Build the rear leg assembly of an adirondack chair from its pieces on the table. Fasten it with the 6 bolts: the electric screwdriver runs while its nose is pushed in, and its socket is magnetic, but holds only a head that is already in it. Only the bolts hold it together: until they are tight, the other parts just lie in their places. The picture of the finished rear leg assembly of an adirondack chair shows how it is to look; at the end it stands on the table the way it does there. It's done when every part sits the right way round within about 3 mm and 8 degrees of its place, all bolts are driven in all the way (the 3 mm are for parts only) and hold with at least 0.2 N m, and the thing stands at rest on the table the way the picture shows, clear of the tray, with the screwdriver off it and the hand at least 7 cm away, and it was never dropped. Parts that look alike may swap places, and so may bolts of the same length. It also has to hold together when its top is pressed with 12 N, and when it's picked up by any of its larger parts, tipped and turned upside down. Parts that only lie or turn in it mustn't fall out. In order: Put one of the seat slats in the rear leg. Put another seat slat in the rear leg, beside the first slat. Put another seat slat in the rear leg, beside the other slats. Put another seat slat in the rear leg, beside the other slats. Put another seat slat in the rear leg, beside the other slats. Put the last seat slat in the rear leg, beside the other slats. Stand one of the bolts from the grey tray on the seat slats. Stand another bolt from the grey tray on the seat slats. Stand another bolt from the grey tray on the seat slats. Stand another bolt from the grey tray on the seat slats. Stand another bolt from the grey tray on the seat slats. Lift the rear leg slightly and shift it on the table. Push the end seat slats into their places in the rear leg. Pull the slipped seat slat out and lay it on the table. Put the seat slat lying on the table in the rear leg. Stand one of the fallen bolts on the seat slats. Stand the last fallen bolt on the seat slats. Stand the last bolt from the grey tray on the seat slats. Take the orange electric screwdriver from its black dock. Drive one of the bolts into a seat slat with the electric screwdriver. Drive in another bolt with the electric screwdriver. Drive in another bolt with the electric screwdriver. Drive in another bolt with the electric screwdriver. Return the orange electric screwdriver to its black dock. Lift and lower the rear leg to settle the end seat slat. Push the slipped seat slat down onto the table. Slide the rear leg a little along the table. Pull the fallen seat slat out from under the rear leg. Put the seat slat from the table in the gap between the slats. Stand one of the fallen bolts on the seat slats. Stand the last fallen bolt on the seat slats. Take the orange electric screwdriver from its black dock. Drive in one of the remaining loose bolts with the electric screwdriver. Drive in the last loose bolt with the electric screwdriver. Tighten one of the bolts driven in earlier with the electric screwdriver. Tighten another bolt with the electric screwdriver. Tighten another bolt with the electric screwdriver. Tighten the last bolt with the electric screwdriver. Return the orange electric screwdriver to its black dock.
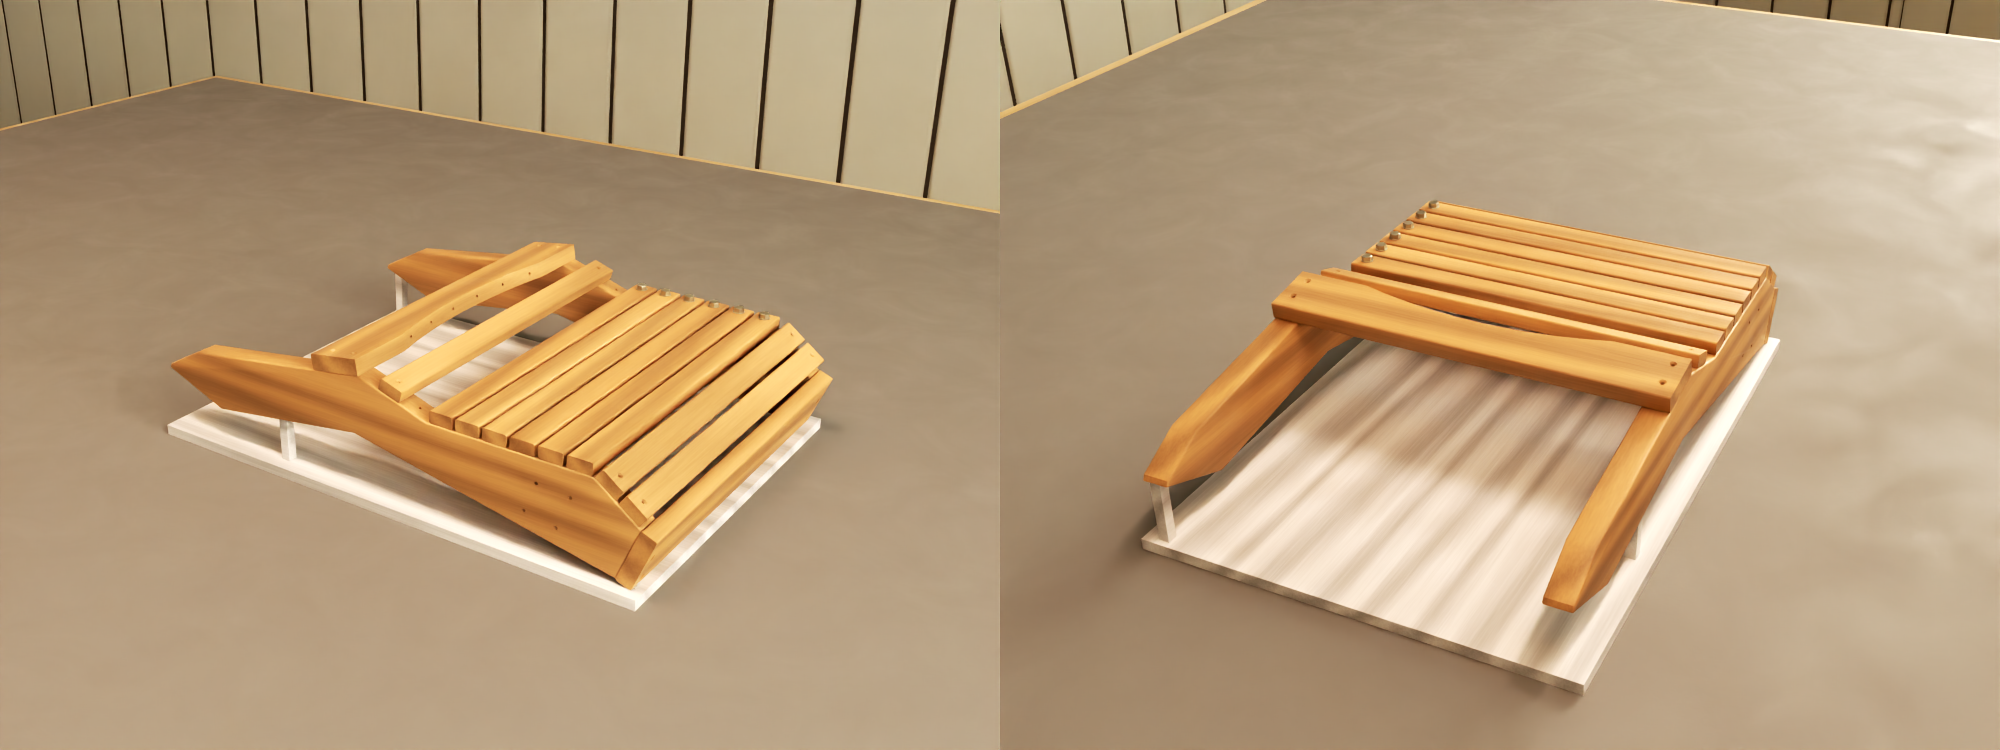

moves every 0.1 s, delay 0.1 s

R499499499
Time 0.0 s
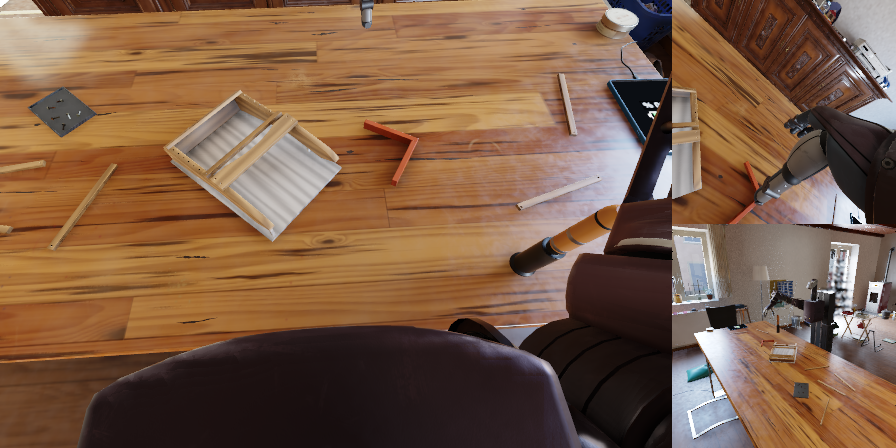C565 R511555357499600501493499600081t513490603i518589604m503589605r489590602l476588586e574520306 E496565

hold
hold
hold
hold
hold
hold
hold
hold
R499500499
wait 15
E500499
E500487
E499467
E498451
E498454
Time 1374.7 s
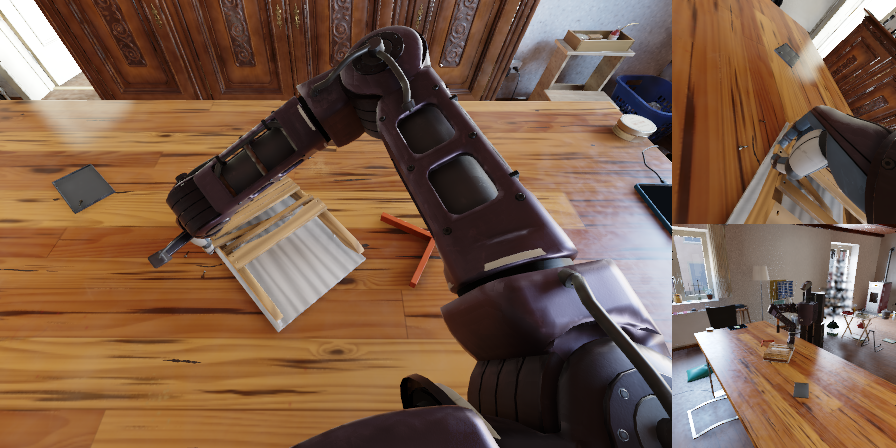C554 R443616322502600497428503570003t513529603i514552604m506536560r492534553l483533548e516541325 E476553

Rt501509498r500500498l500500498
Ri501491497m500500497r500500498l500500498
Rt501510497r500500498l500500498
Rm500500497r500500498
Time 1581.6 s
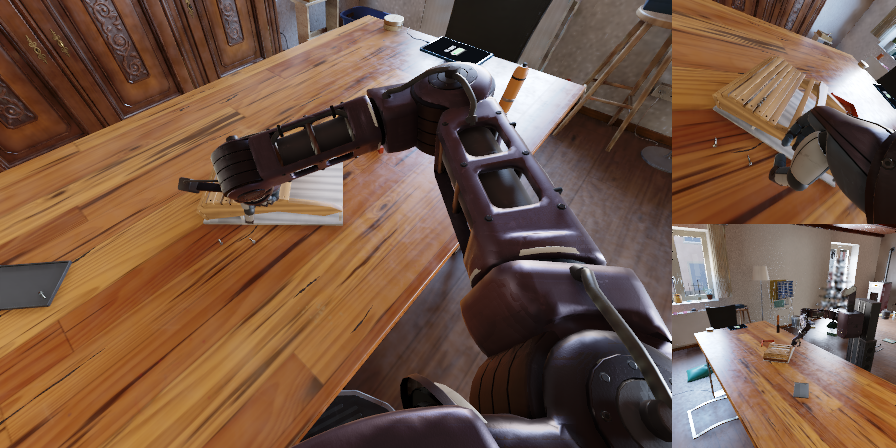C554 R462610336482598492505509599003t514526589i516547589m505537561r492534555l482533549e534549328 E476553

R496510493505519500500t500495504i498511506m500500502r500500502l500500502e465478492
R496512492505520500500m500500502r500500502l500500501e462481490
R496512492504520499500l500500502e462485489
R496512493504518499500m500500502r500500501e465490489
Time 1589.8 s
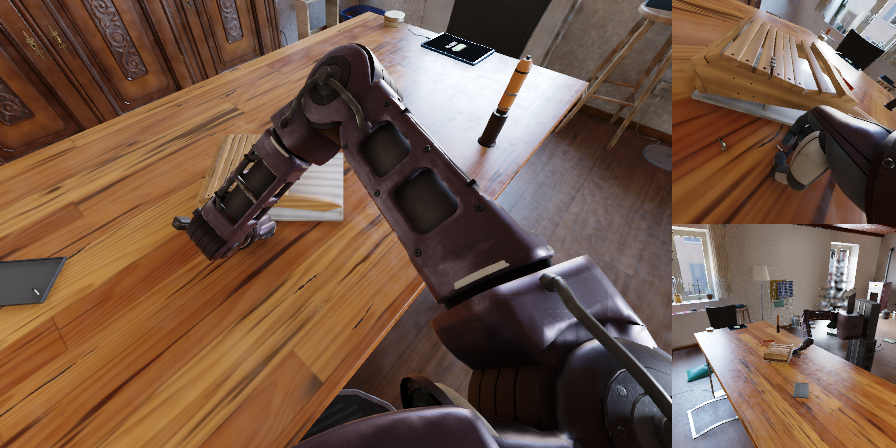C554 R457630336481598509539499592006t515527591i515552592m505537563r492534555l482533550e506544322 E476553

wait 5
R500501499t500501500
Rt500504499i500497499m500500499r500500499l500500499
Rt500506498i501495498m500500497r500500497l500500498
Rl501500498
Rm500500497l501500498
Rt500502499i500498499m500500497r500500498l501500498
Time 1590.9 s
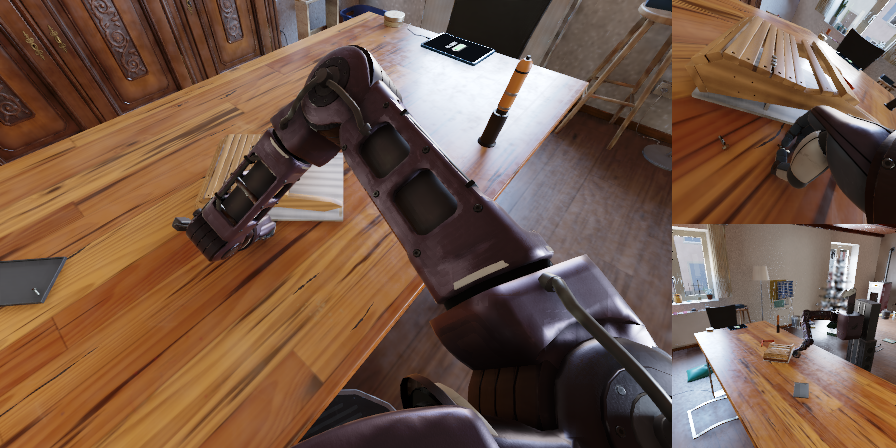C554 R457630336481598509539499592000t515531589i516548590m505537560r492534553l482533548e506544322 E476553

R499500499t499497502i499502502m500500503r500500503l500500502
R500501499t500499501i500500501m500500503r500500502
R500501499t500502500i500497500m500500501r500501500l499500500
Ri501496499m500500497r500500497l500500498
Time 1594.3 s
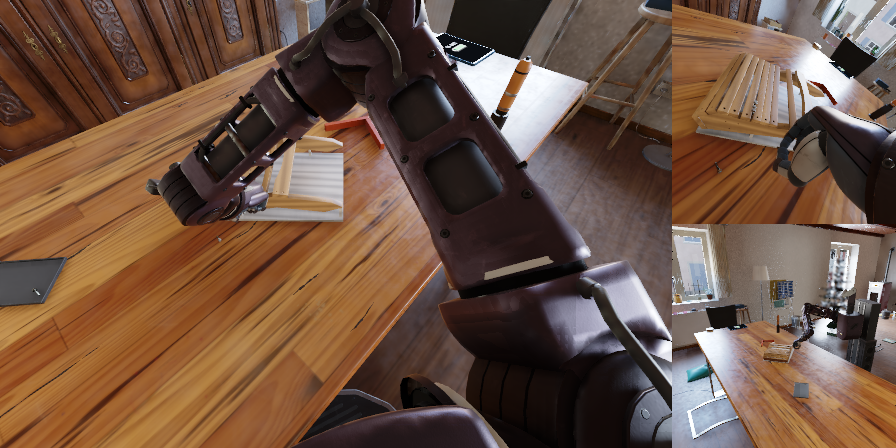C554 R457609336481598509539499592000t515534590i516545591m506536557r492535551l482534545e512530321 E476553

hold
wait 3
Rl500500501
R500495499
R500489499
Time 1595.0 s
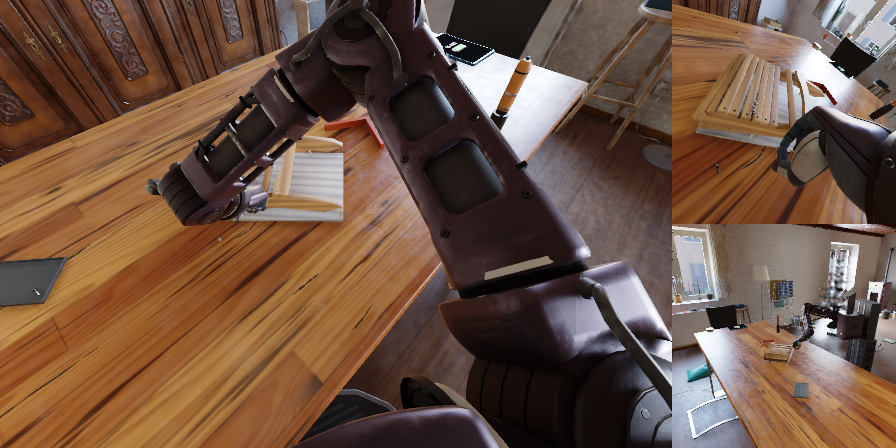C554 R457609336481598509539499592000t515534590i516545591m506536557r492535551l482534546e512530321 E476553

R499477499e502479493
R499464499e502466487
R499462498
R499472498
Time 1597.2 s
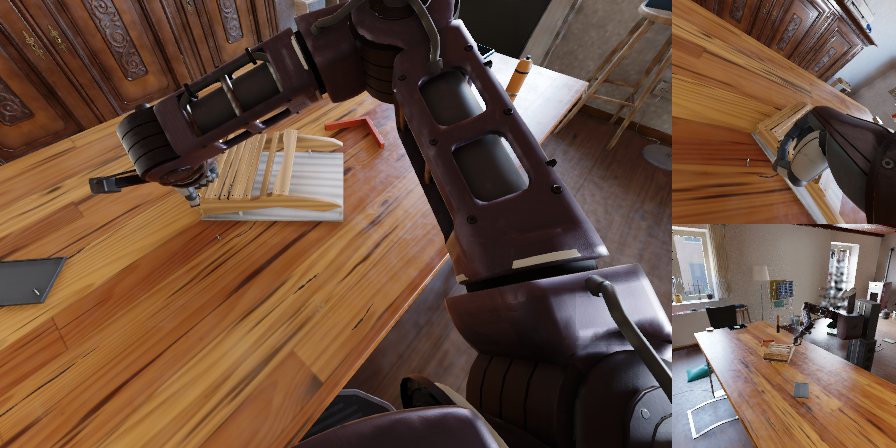C554 R443593332494600498463500593000t515534590i516545591m506536557r492535551l482534546e517529323 E476553

R489495509503467495500e512525509
R492496512504469496500e511525507
R494497514504470496500e510526506
R497497517505472497500e509525505
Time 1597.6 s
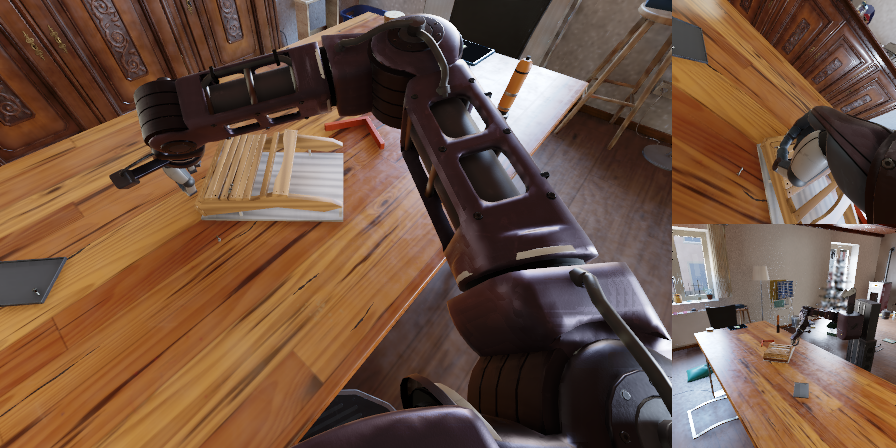C554 R439591336501600501427500568000t515534590i516545591m506536557r492535551l482534546e521538326 E476553

R499497519505473497500e507524504
R501500521505475497500e506523503
R502500521505477498500e504521502
R503502521505479498500e503519501
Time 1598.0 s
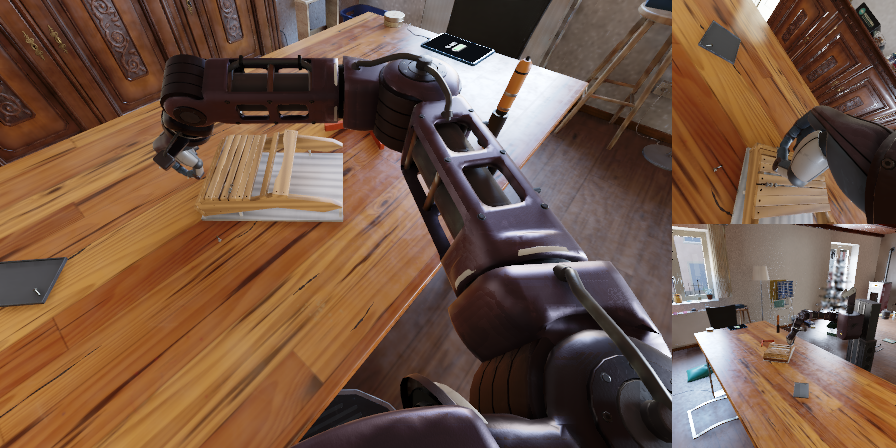C554 R439592345504600507408500539000t515534590i516545591m506536557r492535551l482534546e524549327 E476553

R505504521505481499500e502519500
R505501520505483499500e501515500
R506502518505485499500
R506505516504487499500e500512499
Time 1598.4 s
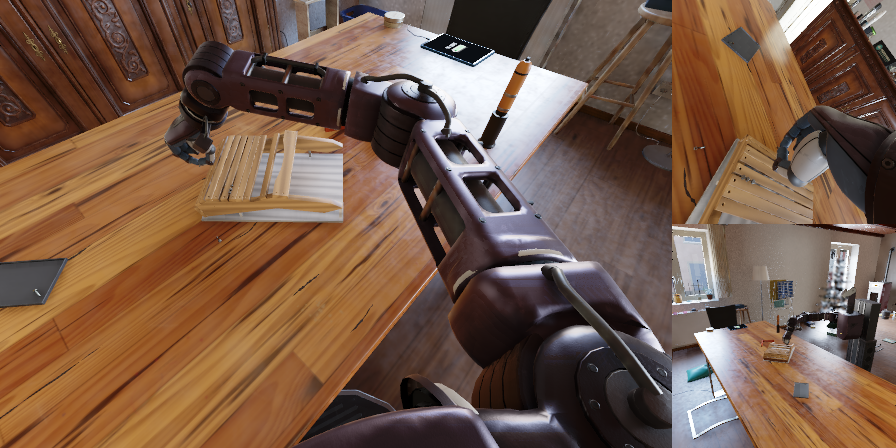C554 R441592354502599514401500515000t515534590i516545591m506536557r492535551l482534546e525554328 E476553

R505502514503490500500
R504503510502493500500
R503502507502495500500
R502501504e499505500
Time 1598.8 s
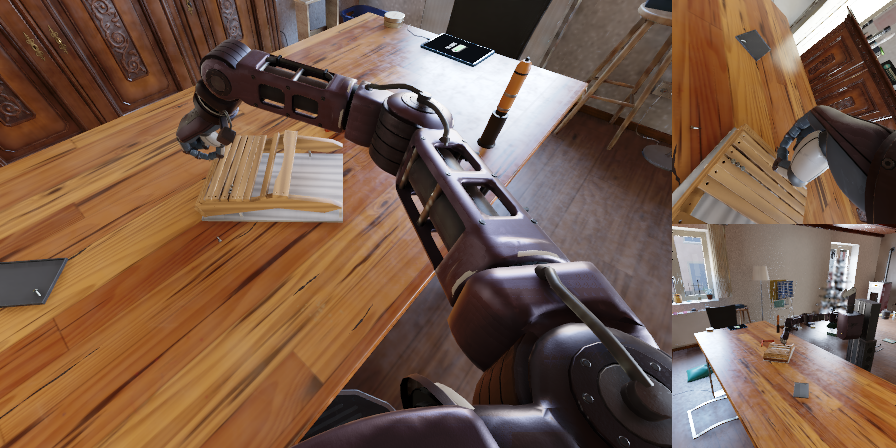C554 R443594359500598518400500502000t515534590i516545591m506536557r492535551l482534546e525558327 E476553

hold
hold
R499498499501499500500
hold
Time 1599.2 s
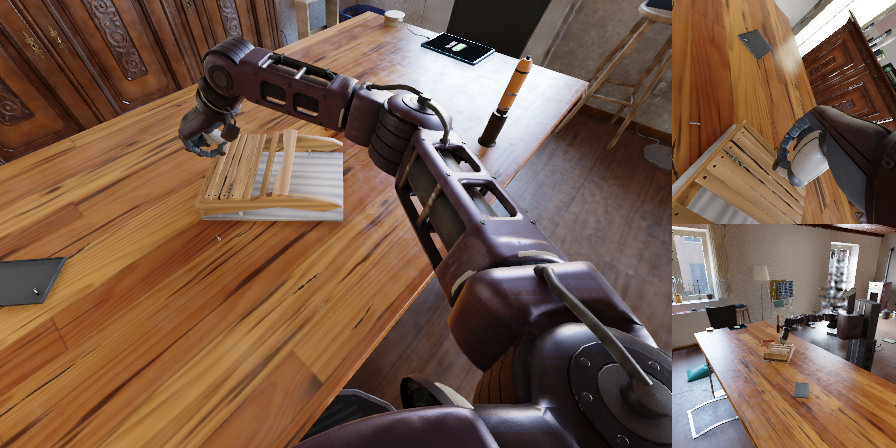C554 R443594360500598519400500501000t515534590i516545591m506536557r492535551l482534546e525559327 E476553

R499499499500500500500
R499501499
R499504499
R500512499t500501500
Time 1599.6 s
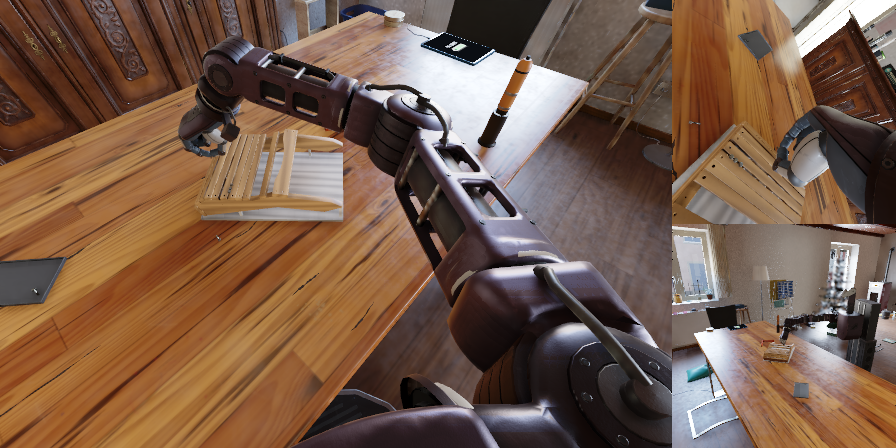C554 R443594360500598519400500500000t515534590i516545591m506536557r492535551l482534546e525559327 E476553

R500522499
R500528499
R500528499t500502499
R500522499
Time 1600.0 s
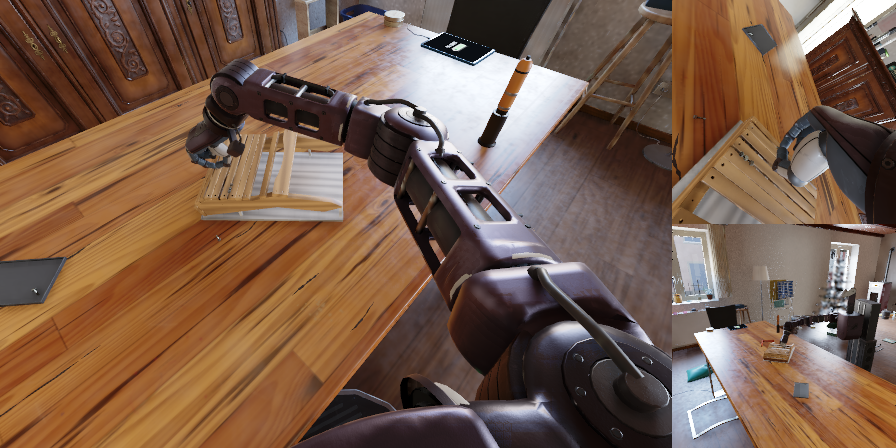C554 R443602361500598519400500500000t515534590i516545591m506536557r492535551l482534546e525563327 E476553

R500518498
R499513498
R499508498
hold
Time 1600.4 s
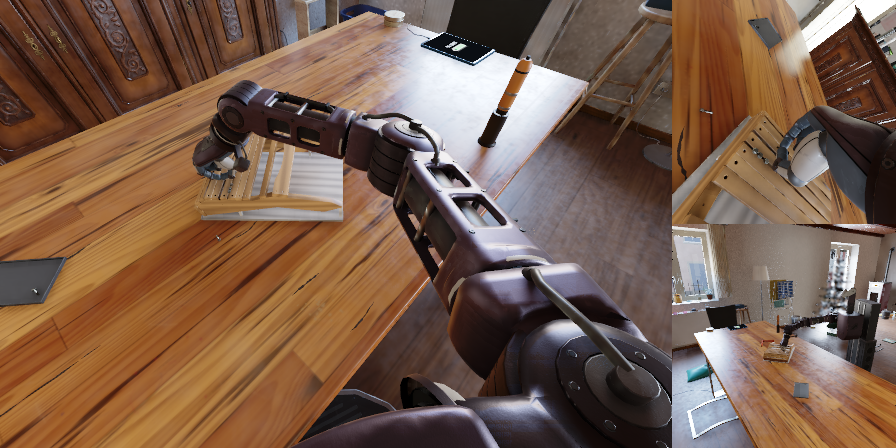C554 R443609360500598519400500500000t515534590i516545591m506536557r492535551l482534546e525567326 E476553

R500500499
hold
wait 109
Rt499502499
hold
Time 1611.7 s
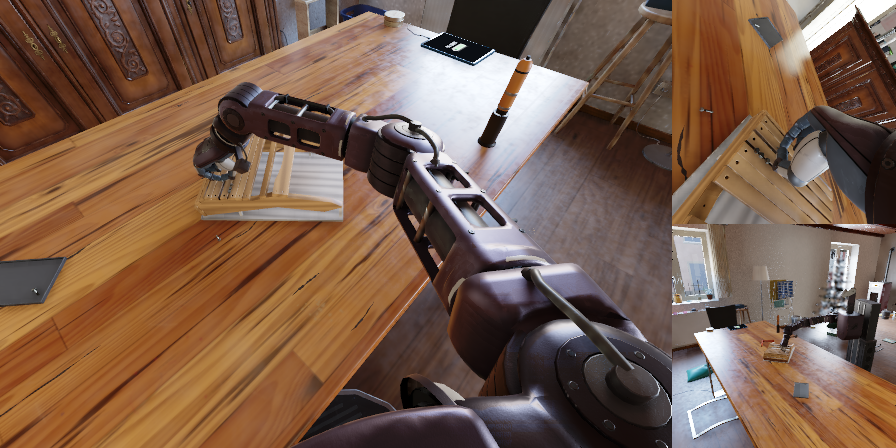C554 R443610360500598519400500500000t515534590i516545591m506536557r492535551l482534546e525568326 E476553

hold
R500500498
R500502497
R499503497501499500500
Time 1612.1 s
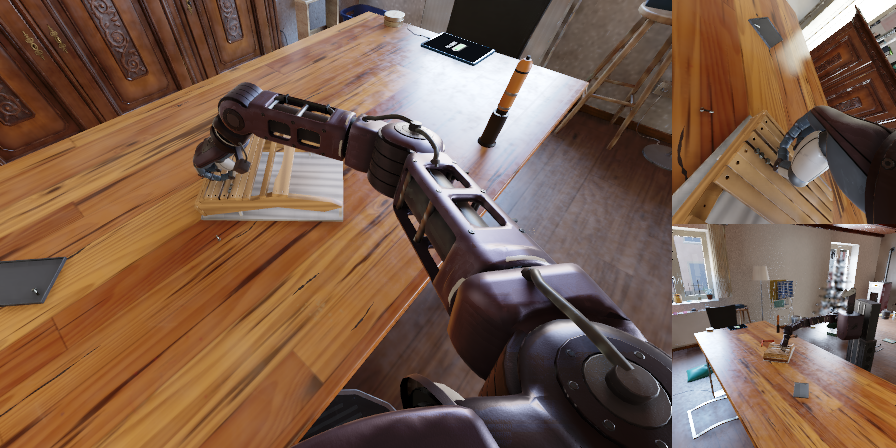C554 R444610360500598519400500500000t514534590i516545591m506536557r492535551l482534546e525568326 E476553

R499503497t501502499
R499502497
R500502498
hold
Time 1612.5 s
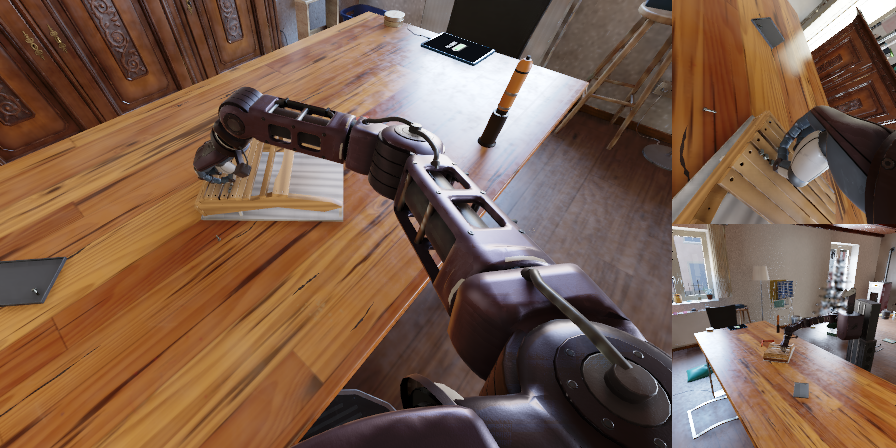C554 R443611360500598520400500499000t515534590i516545591m506536557r492535551l482534546e525568326 E476553

hold
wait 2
Rt500501499
Rt500501500i500499500
Rt500499500i500501500
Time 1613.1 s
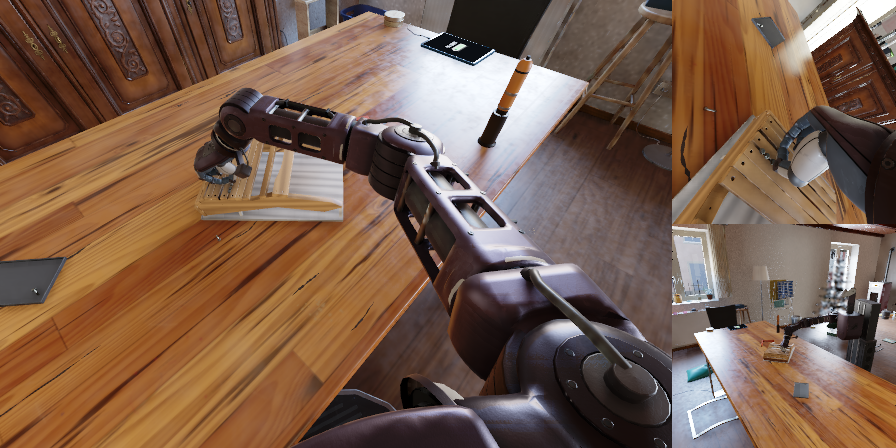C554 R443611360500598520400500499000t515534590i516545591m506536557r492535551l482534546e525569326 E476553

Rt500497500i500503500
Rt500495500i499505500
Rt500494500i499506500m500500502r500500502l500500501
Ri499505500m500500504
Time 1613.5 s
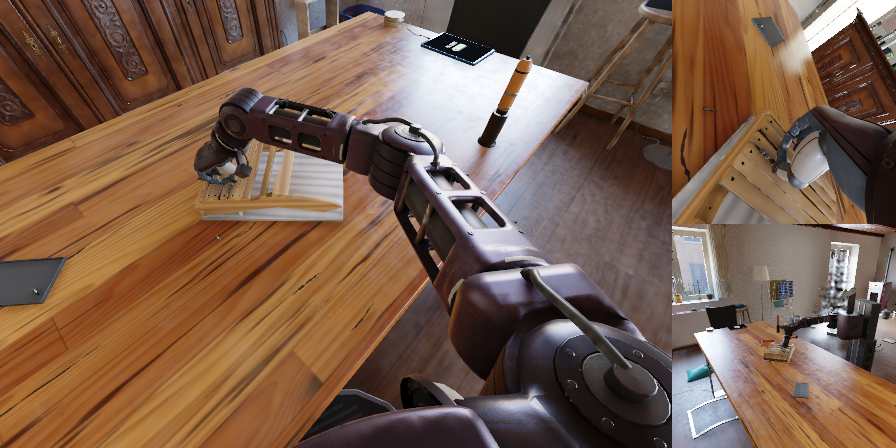C554 R443611360500598520400500499000t515530590i515548591m506536557r492535551l482534546e525569326 E476553

Rm500500502l500500501
Rm500500503r500499503l501499503
Rm500500503
hold
R499498499l500500501
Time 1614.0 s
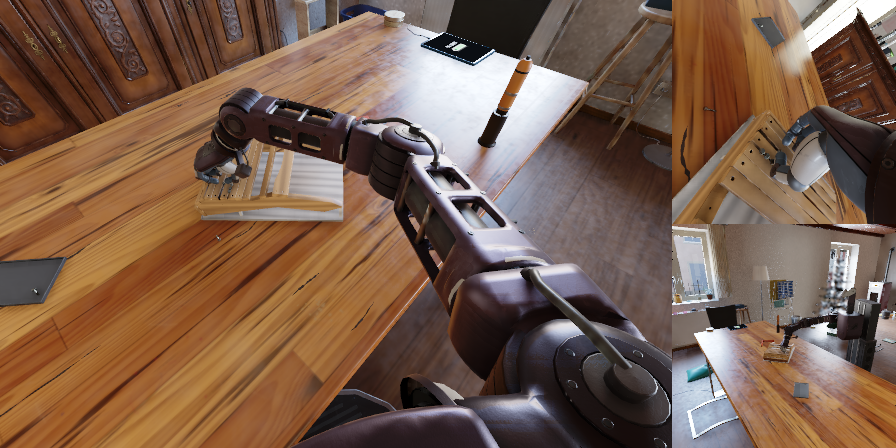C554 R443611360500598520400500499005t514527590i515552591m506536561r492534555l482533549e525569326 E476553

R499496499
R499493501497500500500
R500492504493501500500
R500491508488501500500
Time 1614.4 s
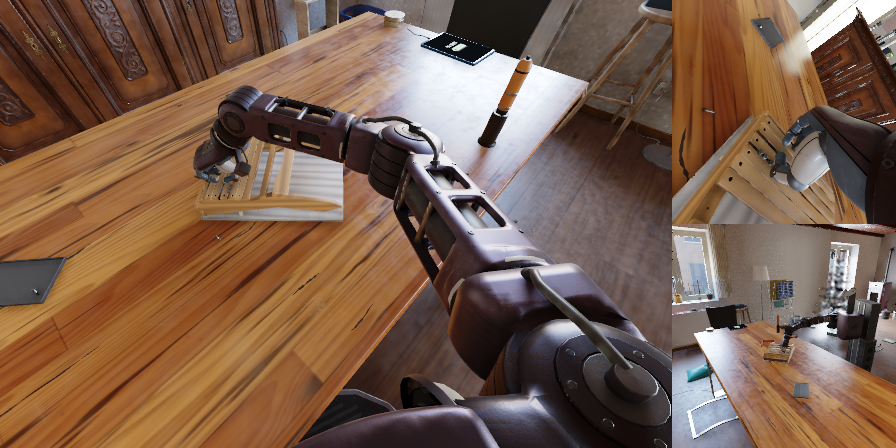C554 R443610360500598519400500499005t514527590i515552591m506536562r492534555l482533550e525568326 E476553

R500491511485501500500
R499491510486501501500
R499494507490501500500
R500497503494500500500
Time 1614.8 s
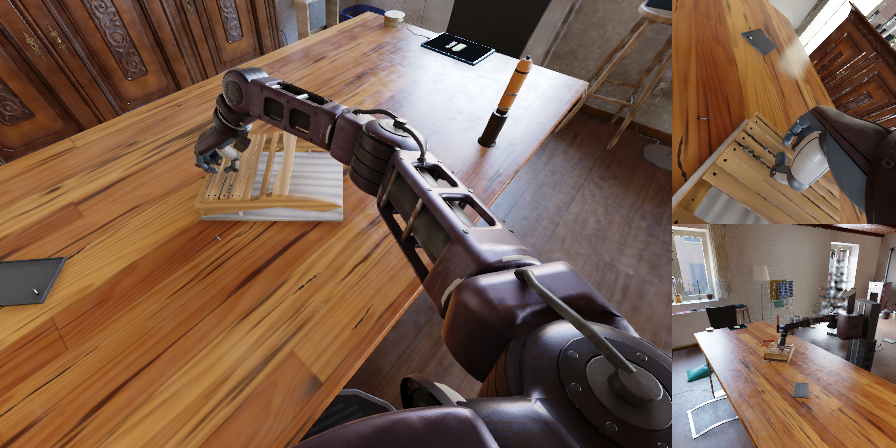C554 R443607363500600501400500501005t514527590i515552591m506536562r492534555l482533550e518566325 E476553

hold
R500499499500500500500
hold
hold
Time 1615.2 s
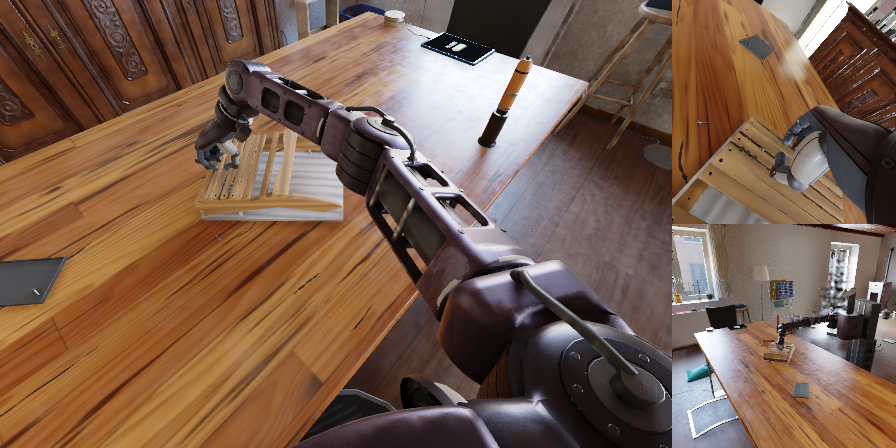C554 R443607364500600495400500501005t514527590i515552591m506536562r492534555l482533550e515565324 E476553

hold
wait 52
R499497498
R499494498
R500490499
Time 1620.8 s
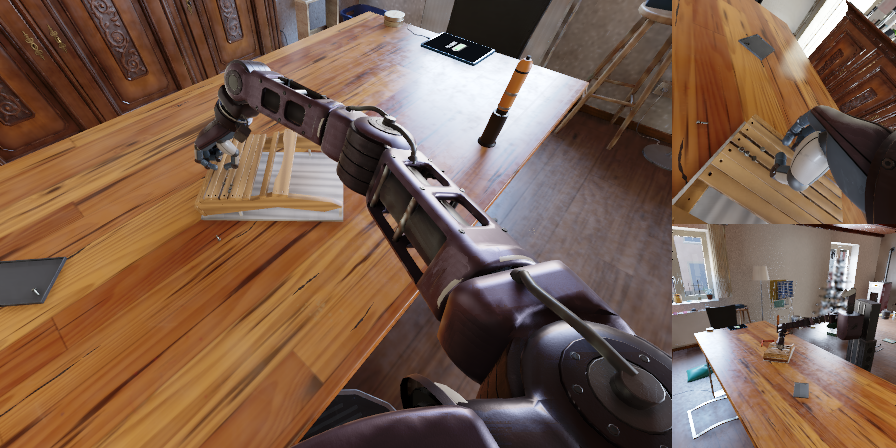C554 R443606364500600496400500501005t514527590i515552591m506536562r492534555l482533550e515564324 E476553

R500487499
R499487499
R499490499
R500494499
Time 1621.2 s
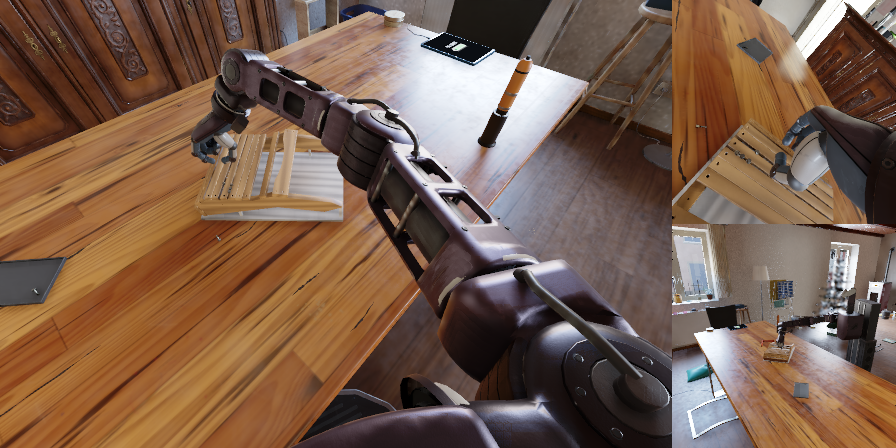C554 R443602364500600496400500501005t514527590i515552591m506536562r492534555l482533550e515562324 E476553

hold
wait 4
R499499499
hold
Re501504501
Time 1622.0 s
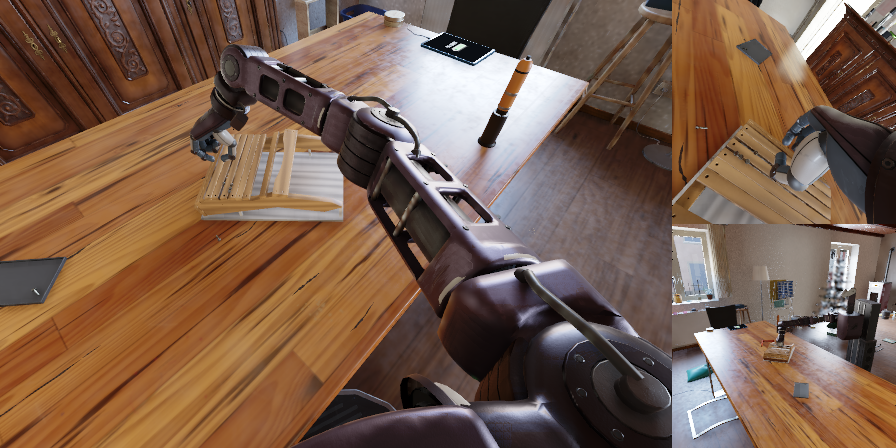C554 R444601364500600496400500501005t514527590i515552591m506536562r492534555l482533550e515562325 E476553

R500499498e501508502
hold
R500500499e501510502
hold
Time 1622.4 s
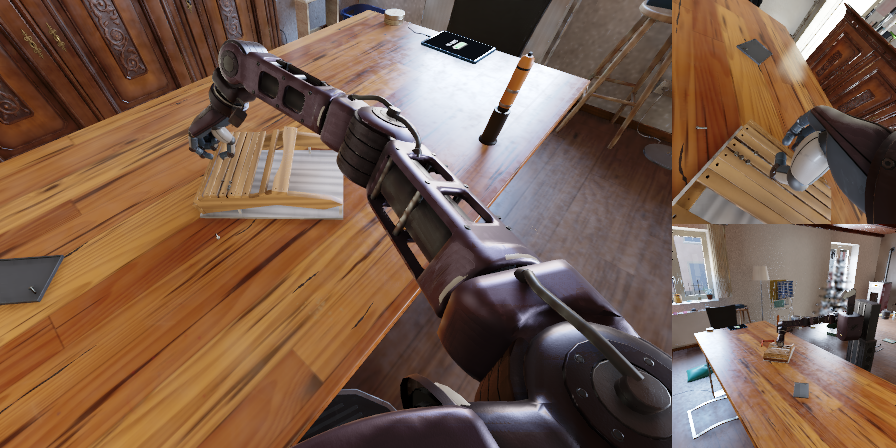C554 R444598364500600496400500501005t514527590i515552591m506536562r492534555l482533550e515561325 E476553

hold
hold
hold
hold
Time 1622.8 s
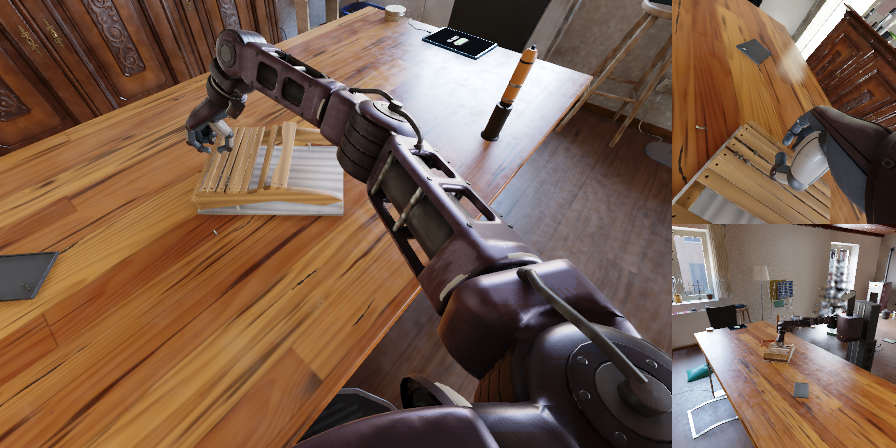C554 R444596364500600496400500501005t514527590i515552591m506536562r492534555l482533550e515560325 E476553

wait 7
R499500498500501500500
R499500497500503500500
R499501495500506500500
R500502494499511500500
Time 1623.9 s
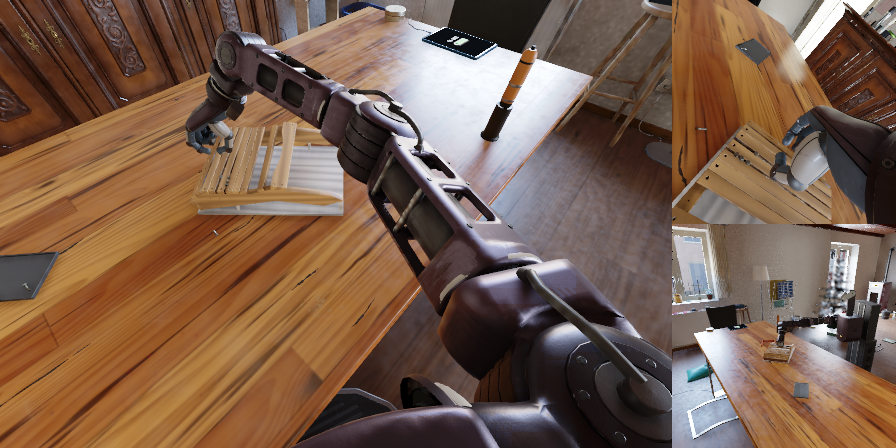C554 R443596364499600496400500503005t514527590i515552591m506536562r492534555l482533550e516560325 E476553

R500503492499515500500
R500503491499518500500
R500503489499520501500
R500503489498521501500
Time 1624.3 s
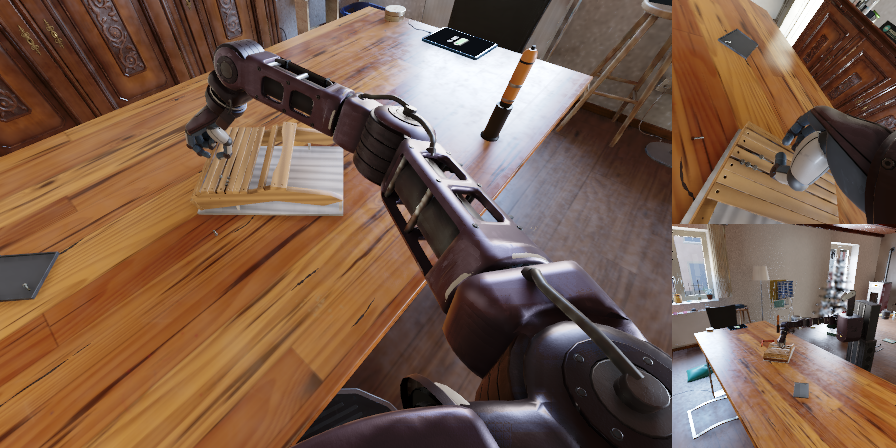C554 R443597361499600495402500521005t514527590i515552591m506536562r492534555l482533550e521562326 E476553

R500504488498521501500
R499504488498520501500
R500504487499520501500
R500503488499521501500e506500501
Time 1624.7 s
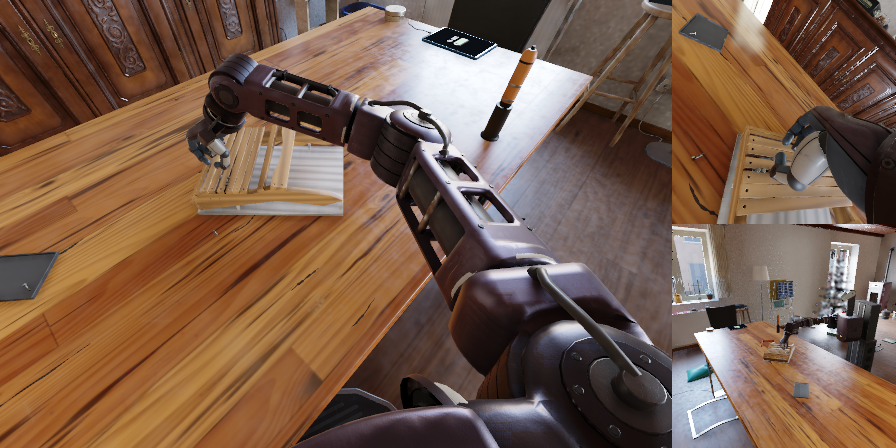C554 R443599357495600493412499547005t514527590i515552591m506536562r492534555l482533550e527564327 E476553

R500503488499521501500
R500503489499521501500
R500504489499520501500
R500504489499520501500e497501499
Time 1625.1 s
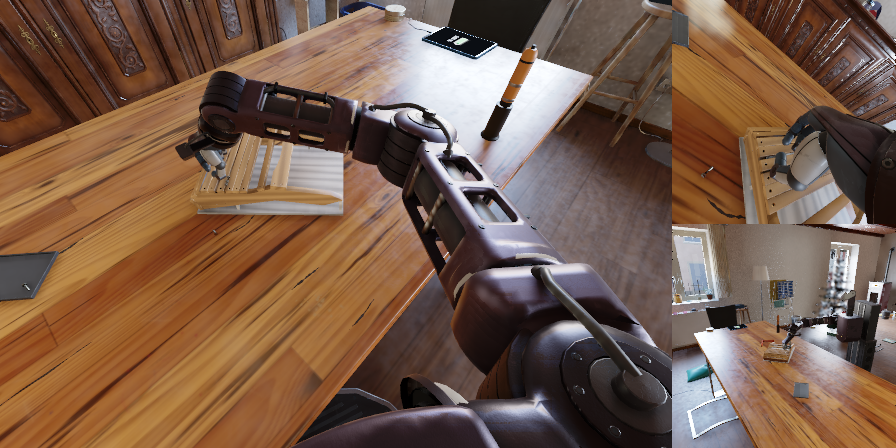C554 R443600352492599494428499570005t514527590i515552591m506536562r492534555l482533550e528564327 E476553

R500505488499521501500e496496500
R500504488499521501500e495491501
R500505488499521501500e493490501
R500504488499520502500e491489500
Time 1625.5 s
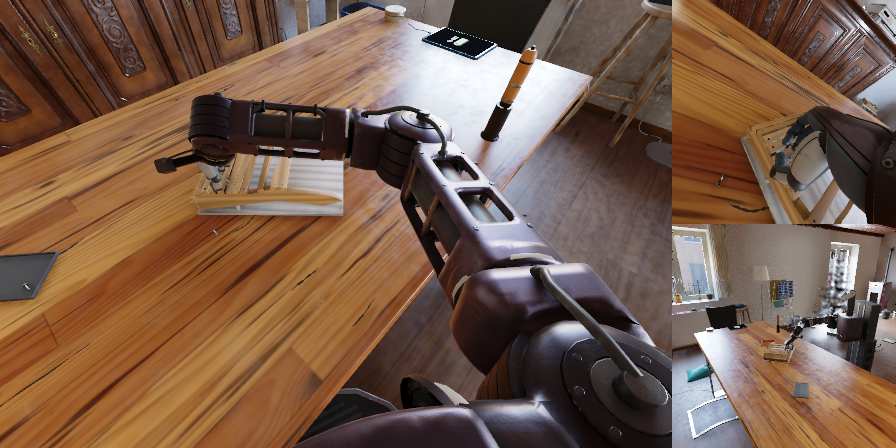C554 R443602348489599495450499587005t514527590i515552591m506536562r492534555l482533550e527563327 E476553

R500504489500520502500e489490499
R500504488500520501500e487486499
R499505488499521501500e482477499
R498504488499521501500e479468498
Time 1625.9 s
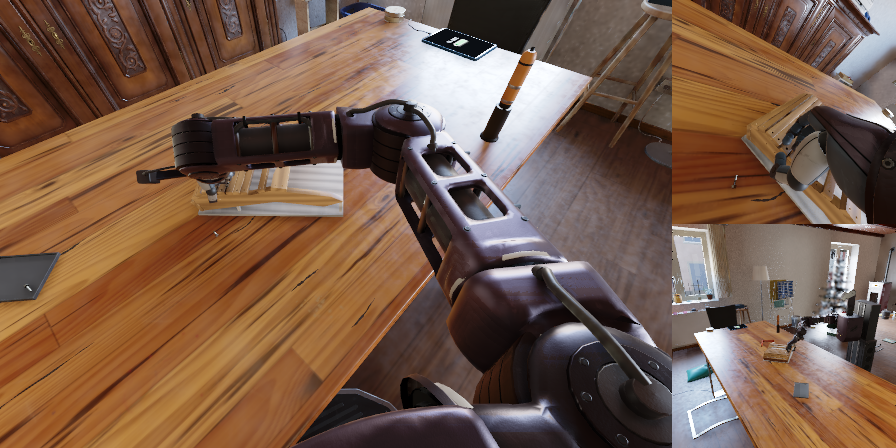C554 R443605344485599498475498597005t514527590i515552591m506536562r492534555l482533550e523560327 E476553

R499504488500521501500e477464495
R500503488500521501500e476466492
R500505488500520501500e475470490
R501505488500520501500e474474488
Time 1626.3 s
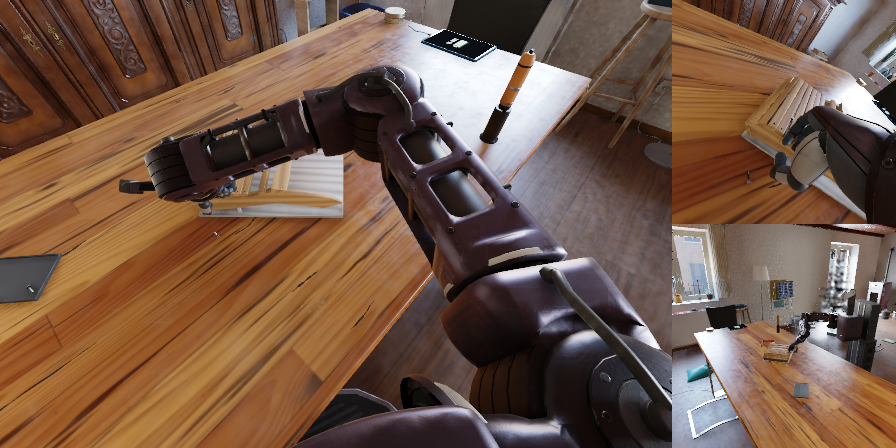C554 R443608340483599502503499600005t514527590i515552591m506536562r492534555l482533550e515548325 E476553

R500502488500521501500e473475486
R500503488501521501500e473479485
R500503489501521501500e473484484
R500503489501520501500e474485483
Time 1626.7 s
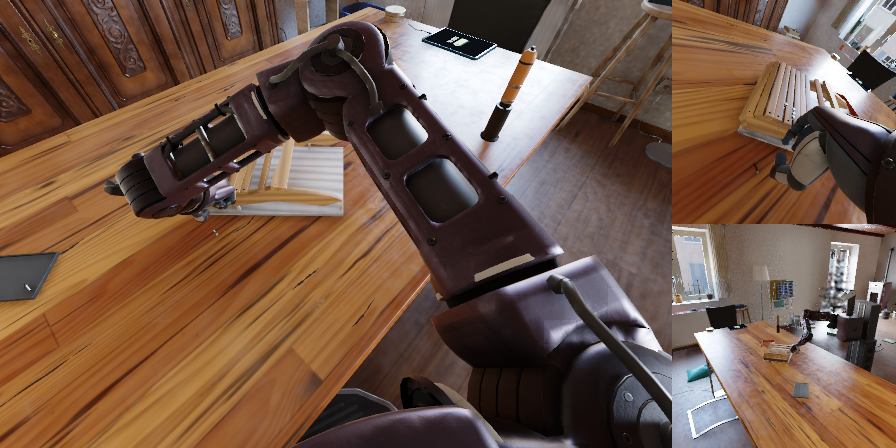C554 R443608336482598507531499595005t514527590i515552591m506536562r492534555l482533550e504538320 E476553

R499504489501520501500e475489482
R499505489501519501500e476493483
R499508490501517501500e480499486
R500513492500513501500
